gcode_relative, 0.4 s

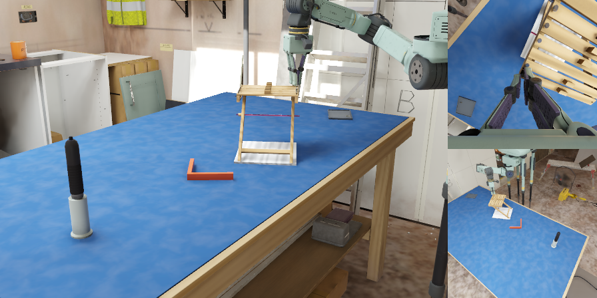R 635 89 226, 2 -1 -100, 62 78 1, 5. Base. Camera -122 1554 529, 56 -77 -32, -81 -58 -1

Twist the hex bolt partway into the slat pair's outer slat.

G91 G1 X-0.5 Y-0.3 Z0.0 A0.1 B-0.1 C-9.0 S0.0
